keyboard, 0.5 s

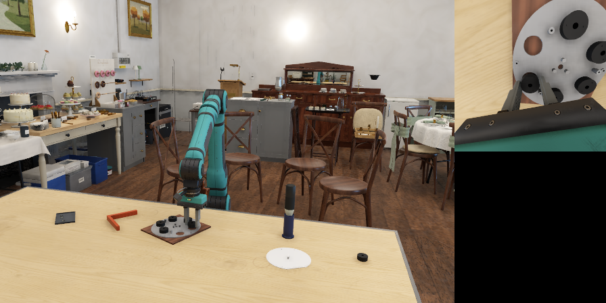R -129 639 1468, 1 100 0, -93 1 37, 35. Base. Camera 671, 0 23 97, 100 -2 0

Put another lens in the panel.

> f6 s1 x3
